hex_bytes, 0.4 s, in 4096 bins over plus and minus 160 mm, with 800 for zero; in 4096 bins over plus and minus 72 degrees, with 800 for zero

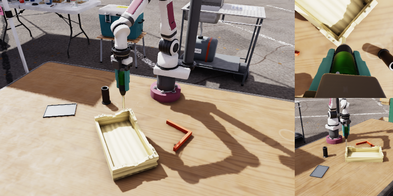R -95 494 815, -1 100 0, -85 0 53, 33. Camera 688, 1 56 83, 100 -2 0

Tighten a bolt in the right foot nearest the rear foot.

801801824800800800FFF
